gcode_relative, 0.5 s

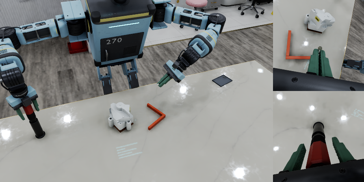R 411 -550 167, 1 0 -100, -50 87 -1, 63. L 452 97 193, -3 -72 -69, -95 -20 25, 3. Camera 1219 -309 910, -70 25 -67, 34 94 0

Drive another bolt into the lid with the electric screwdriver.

T1 G91 G1 X0.1 Y-0.1 Z-0.4 A0.0 B0.0 C0.0 S20.1
T2 G91 G1 X0.0 Y0.0 Z0.0 A0.0 B0.0 C0.0 S0.4
